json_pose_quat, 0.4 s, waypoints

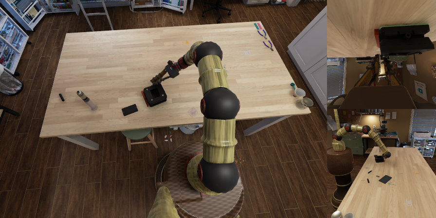R 650 193 97, -29 86 -42, -95 -32 0, 13. Base. Camera 43 185 965, 41 -4 -91, -9 -100 0
{"arm": {"position": [0.650, 0.193, 0.097], "rotation": [0.314, -0.683, 0.492, 0.439], "gripper": 0.013}, "base": [0.000, 0.000, 0.000]}

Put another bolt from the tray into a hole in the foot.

{"arm": {"rotation": [0.325, -0.672, 0.488, 0.453]}}
